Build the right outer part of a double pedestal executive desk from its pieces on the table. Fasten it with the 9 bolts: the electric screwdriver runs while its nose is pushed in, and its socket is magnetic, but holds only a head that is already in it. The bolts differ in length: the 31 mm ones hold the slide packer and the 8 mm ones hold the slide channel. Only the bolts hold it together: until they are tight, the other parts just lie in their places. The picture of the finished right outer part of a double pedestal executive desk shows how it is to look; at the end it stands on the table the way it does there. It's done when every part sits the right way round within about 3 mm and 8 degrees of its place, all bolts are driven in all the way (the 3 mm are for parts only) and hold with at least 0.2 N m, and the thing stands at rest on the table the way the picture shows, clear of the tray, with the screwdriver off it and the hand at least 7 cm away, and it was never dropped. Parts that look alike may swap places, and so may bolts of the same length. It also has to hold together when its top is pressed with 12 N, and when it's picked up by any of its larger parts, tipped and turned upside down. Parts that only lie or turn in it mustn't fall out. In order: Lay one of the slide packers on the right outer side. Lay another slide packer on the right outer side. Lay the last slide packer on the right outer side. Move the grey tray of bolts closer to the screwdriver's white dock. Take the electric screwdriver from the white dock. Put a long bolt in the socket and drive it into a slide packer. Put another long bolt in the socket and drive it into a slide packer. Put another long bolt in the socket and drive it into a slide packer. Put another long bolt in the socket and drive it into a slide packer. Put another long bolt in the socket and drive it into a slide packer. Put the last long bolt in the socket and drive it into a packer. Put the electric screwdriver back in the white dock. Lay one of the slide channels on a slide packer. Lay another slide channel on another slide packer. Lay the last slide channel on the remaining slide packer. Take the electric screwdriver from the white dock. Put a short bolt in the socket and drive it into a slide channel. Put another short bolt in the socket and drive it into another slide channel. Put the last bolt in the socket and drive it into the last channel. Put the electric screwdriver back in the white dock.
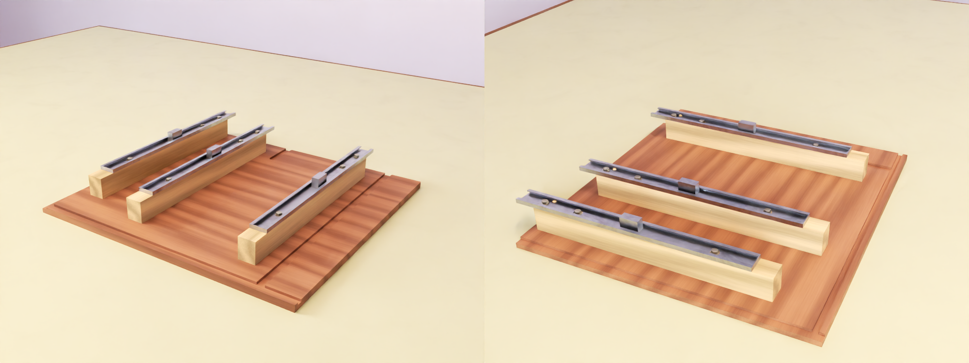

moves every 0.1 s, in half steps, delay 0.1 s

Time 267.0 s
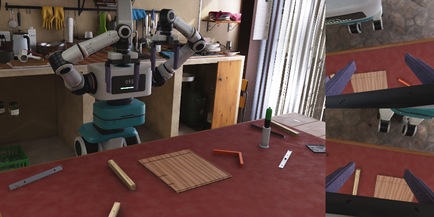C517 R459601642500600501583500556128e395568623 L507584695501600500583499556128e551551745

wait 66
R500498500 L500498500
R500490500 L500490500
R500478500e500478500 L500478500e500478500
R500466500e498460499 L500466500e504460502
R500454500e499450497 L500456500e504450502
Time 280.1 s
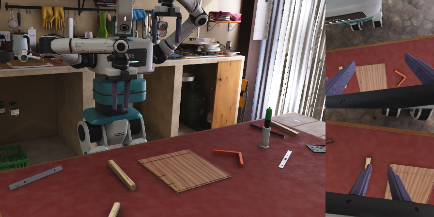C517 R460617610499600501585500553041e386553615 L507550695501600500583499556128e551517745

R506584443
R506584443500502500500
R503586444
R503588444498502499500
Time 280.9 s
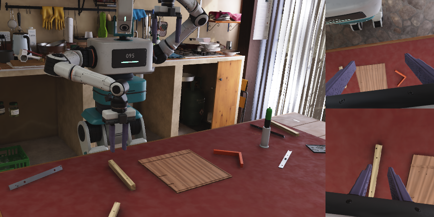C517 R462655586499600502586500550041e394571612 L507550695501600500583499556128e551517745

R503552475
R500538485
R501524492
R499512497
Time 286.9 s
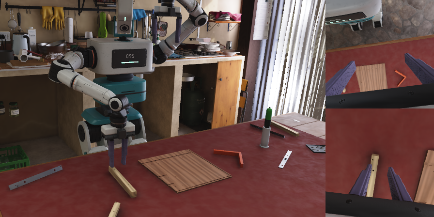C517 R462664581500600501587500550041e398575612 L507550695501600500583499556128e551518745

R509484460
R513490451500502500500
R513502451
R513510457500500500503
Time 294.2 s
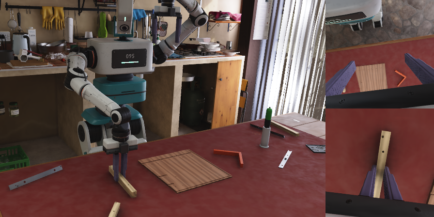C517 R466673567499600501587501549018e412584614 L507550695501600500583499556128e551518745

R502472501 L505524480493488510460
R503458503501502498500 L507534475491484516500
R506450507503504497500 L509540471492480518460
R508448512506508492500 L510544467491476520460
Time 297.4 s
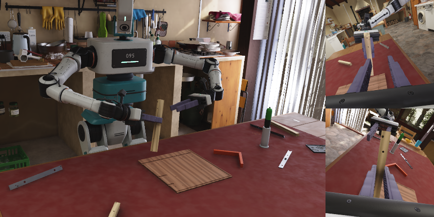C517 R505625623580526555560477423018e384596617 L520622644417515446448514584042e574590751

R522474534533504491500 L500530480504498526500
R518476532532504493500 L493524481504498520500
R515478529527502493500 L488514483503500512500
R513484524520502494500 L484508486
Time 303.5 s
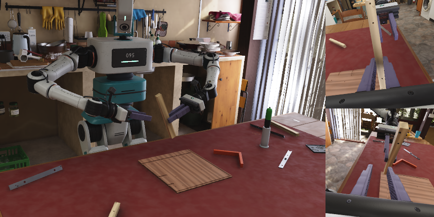C517 R489626624578533553556500417038e369588619 L512629627426548452445500584018e570570729

R467518491486500522500 L510516492518500471500
R467520491484500521500 L511520490520500472500
R467520490486500522500 L513524491520500470500
R467518490486500522500 L511526490520500470500e455442449
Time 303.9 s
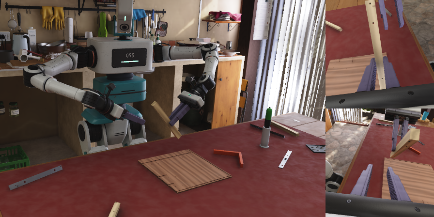C517 R481630622572551548556500417038e366582620 L515633625440569461445500584018e565558720

R465518491486500522500 L511528490520500470500
R464518492486500522500e491474500 L511530490520500470500e452470450
R464518492486498522500 L513532491519500469500e458488452
R465518491486498522500 L514538493519500469500
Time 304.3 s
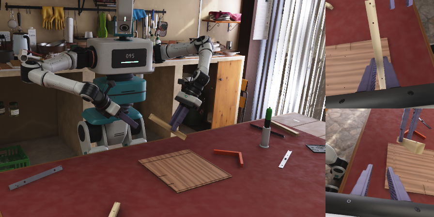C517 R474634620562567542556500417038e363577620 L518640623458587473445500584018e554551708

R467518491486500522500 L514540493520500470500e454506451
R465520491486500522500 L514542493520500470500
R466518489486500522500 L514546493518500471500e450526451
R466518489486500522500 L512548492518502471500e451538454
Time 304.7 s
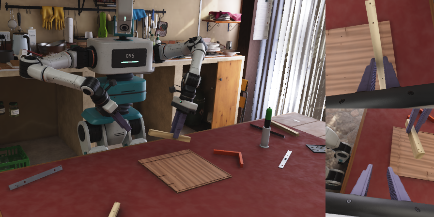C517 R466638618549580534556500417038e363574620 L521649621479597487445500584018e543554697

R465516491486500522500 L510550492516500474500
R465516491486500522500 L510550493514500480500e459548464
R465516491486498522500 L508548497509500484500e475552478
R465516491484498521500 L505538498504500491500
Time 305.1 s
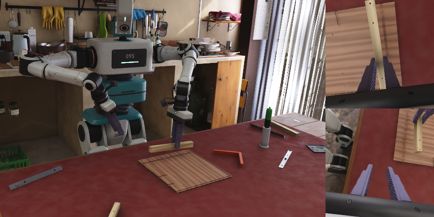C517 R458642615535590524556500417038e363572620 L523660620497600499446499584018e535565689

R465516491486500522500 L503530499502500495500e494532493
R465514491486500522500 L501522498
R465516491486500522500 L500520500
R464516488486500522500 L500514500
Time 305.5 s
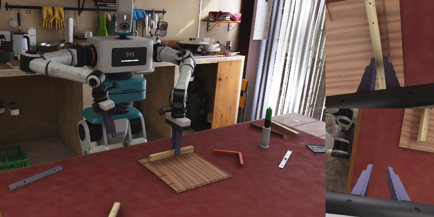C517 R450645613520597514556500417038e365569620 L524666619500600501445500584018e533571688

R466512489486500520500 L500508500
R470512493488500517500 L500508500
R475510493489500515500 L500506500
R479508493492500514500
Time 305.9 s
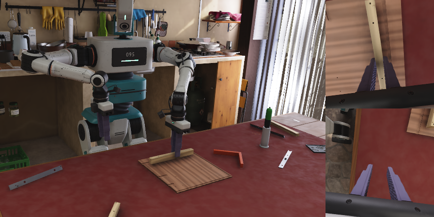C517 R443648611506600504556500417038e366568619 L524668619501600501445500584018e533572688

R486504496494500508500 L503500499
hold
R498500499
hold
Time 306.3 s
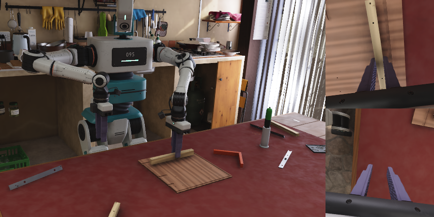C517 R441649610501600500556499417038e367568619 L524668619500600501445500584018e533572688

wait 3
L500502500
L499506502
L499506502502502501500
L500504500
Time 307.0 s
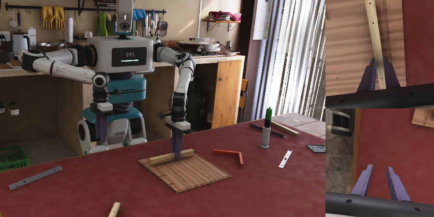C517 R441649610501600500556500417038e367568619 L524669619500600501446500584018e533573687

L500504500500500500500
L500504500
L500504500
L500504500
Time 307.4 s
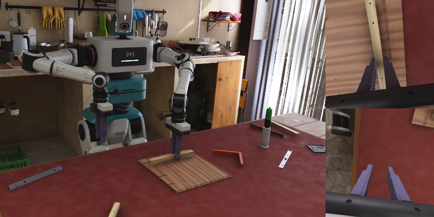C517 R441649610501600500556500417038e367568619 L524670619500600501446499584018e532573687

L500504500
L500504500
hold
hold
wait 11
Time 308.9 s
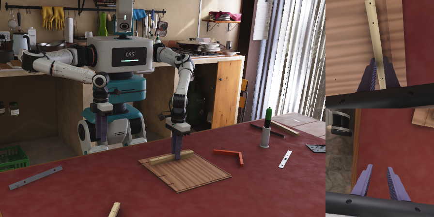C517 R441649610501600500556500417038e367568619 L524670619500600501446499584018e532574687

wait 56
L500504500500500500522
hold
hold
hold
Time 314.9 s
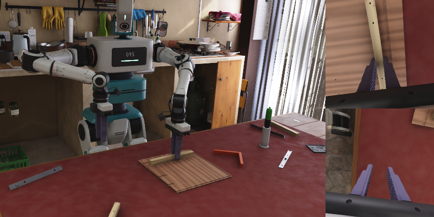C517 R441649610501600500556500417038e367568619 L524671619501600501446499584033e532574687

hold
hold
L500494500
L500484500
L500472500
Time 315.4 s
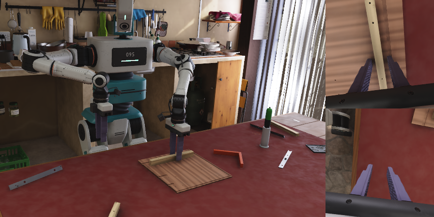C517 R441649610501600500556500417038e367568619 L524670619501600501446499584040e533573687

L502460501
L502454501
L499456502
L499466502
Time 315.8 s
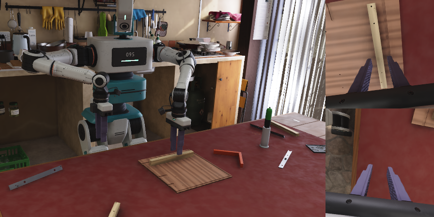C517 R441649610501600500556500417038e367568619 L524661619501600501446500584040e535567689

L502482501
hold
hold
hold
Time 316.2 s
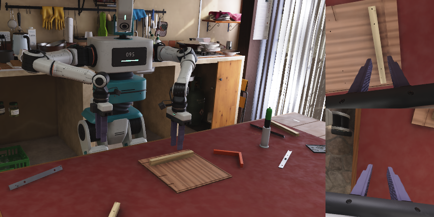C517 R441649610501600500556500417038e367568619 L524658620501600501446499584040e535565689

hold
B505500500
B517500500
B532500500
B545500500
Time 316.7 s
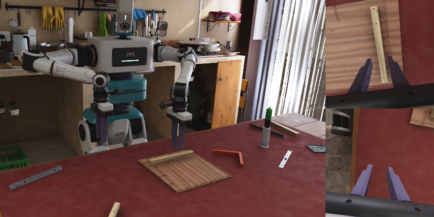C517 R443648607501600500556499417038e371568613 L527657616501600501446500584040e539565683

B554500500
B558500499
R498500499 L498502499 B556500499
B550500500
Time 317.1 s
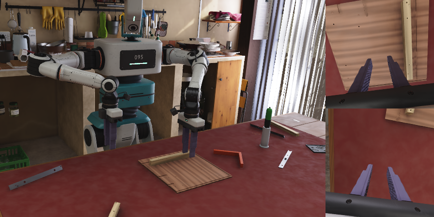C517 R456649586501600500556500417038e384568593 L540658596501600501446499584040e553565662

R499498502 L499498502 B540500500
B527500500
B512500500
R499498502
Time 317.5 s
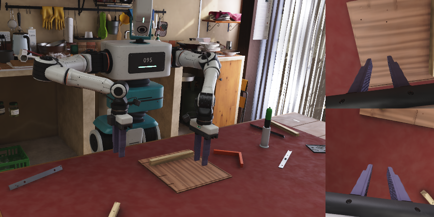C517 R465649573501600501556500417038e391568582 L549658582500600502446499584040e560565652

hold
hold
hold
hold
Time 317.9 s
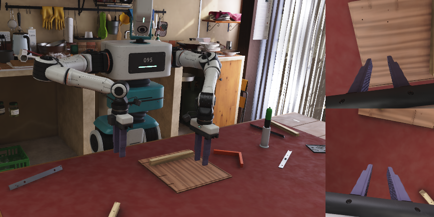C517 R465649574501600500556500417038e391568582 L549658583501600501446499584040e560565652

L500500500
hold
hold
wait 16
R500502491498496499504
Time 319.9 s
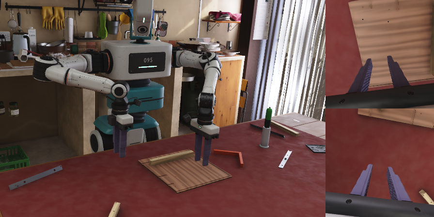C517 R465649573501600500556500417038e391568582 L549658583501600501446499584040e560565652

R498504471496490500500
R499508449492484503500
R503510431490478502500
R506512415489474504500
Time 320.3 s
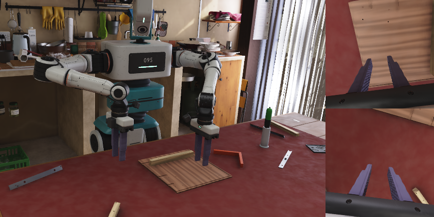C517 R465650563500600495566496425042e393568581 L549658583501600501446499584040e560565652

R505512406487470505500
R505514401485468504500
R503514401485468504500
R502514400486468507500e533500491
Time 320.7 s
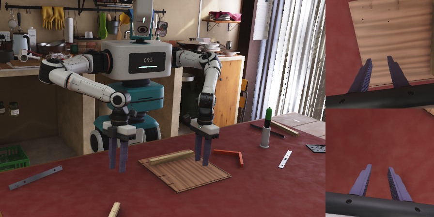C517 R466653542499599486581493443042e399570579 L549658583501600501446499584040e560565652

R503516401485468509500
R504514399483470508500
R505512401485470509500
R504512403485470509500
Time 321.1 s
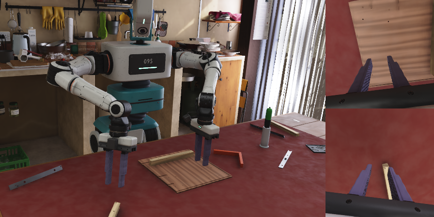C517 R466657520497597475593494464042e409571576 L549658583501600501446499584040e560566652

R504514405485470509500
R501516415487472509500
R500516432490478508500
R499518453491486505500
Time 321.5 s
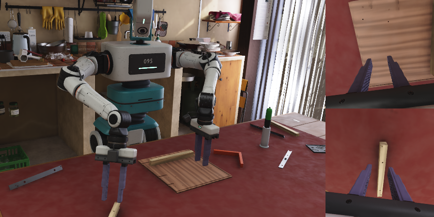C517 R467660502496594467599499484042e419576575 L549658583501600501446499584040e560566652

R500518471492492503500
R501514483495496502500
R501510494
R501506498
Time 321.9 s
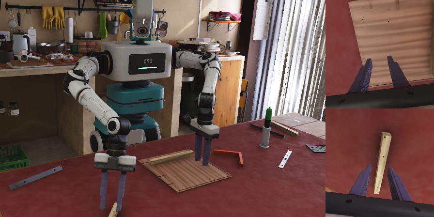C517 R467663497496593464599500488042e422578575 L549658583501600501446499584040e560566652

hold
hold
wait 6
R501506498
R502514496500498500500
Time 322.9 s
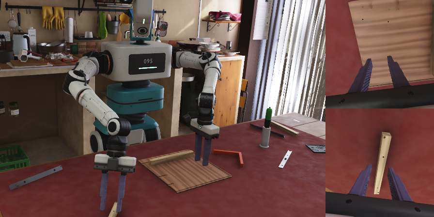C517 R467664497496593463599500488042e422579575 L549658583501600501446499584040e560566652

R502520495
R501524492
R501526494
R502522495
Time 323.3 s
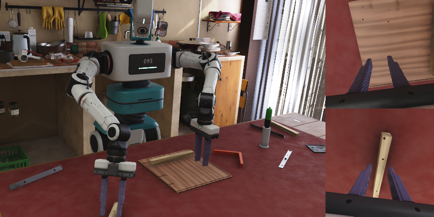C517 R467669496496593464599500489042e425582576 L549658583501600501446499584040e560566652

R502516496
R501510498
R501506498
R500504500
